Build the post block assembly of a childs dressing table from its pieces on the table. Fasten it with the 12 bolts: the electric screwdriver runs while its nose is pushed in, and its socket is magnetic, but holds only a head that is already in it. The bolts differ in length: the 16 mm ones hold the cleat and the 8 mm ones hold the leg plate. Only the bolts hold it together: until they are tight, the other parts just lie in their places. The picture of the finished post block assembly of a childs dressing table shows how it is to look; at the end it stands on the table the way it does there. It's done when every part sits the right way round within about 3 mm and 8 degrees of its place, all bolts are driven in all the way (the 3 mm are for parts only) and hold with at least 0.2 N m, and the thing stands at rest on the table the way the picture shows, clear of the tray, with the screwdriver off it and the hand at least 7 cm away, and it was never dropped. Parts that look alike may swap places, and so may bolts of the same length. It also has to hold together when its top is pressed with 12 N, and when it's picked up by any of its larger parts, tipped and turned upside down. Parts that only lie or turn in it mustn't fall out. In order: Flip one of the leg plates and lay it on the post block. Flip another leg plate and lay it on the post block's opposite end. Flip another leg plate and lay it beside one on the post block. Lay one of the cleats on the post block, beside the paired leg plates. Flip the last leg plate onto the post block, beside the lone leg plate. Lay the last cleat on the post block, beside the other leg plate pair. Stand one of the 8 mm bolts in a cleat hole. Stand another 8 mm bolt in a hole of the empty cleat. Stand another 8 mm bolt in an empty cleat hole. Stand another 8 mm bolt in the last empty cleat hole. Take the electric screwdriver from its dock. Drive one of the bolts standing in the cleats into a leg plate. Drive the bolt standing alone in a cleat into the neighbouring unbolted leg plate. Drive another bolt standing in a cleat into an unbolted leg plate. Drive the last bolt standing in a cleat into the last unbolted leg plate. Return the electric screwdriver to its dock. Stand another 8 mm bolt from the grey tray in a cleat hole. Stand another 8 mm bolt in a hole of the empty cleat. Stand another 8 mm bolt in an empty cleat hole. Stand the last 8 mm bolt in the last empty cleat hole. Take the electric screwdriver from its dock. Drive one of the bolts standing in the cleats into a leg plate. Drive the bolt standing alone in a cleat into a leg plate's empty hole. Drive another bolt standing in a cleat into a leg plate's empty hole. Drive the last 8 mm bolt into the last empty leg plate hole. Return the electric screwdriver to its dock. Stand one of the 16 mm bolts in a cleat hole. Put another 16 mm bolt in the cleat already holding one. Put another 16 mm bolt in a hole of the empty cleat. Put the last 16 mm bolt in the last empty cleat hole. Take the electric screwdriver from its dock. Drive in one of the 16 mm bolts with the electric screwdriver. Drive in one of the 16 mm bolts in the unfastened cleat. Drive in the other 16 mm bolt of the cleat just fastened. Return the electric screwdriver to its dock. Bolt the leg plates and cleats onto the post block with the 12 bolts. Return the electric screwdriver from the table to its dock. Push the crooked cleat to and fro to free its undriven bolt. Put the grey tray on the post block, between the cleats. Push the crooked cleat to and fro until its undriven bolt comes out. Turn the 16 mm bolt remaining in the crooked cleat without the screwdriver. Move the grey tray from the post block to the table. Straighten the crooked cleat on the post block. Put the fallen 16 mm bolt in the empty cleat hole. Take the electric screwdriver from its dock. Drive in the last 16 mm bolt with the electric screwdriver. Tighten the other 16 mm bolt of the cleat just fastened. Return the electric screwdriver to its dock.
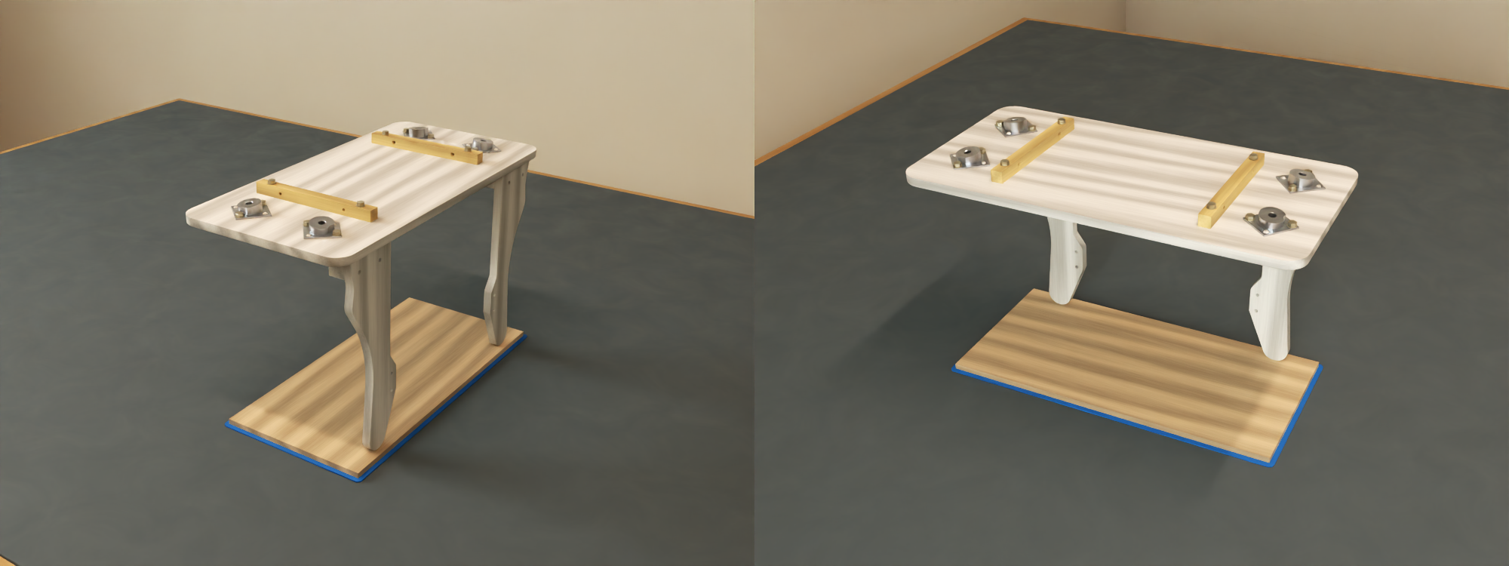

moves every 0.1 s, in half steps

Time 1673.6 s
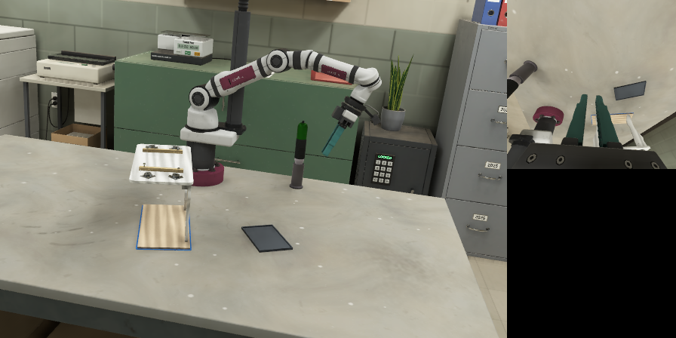C519 R562616647461592496496494400015

R454492407497528490500
R447492412497528490500
R442490416497528490500
R434490417496528491500
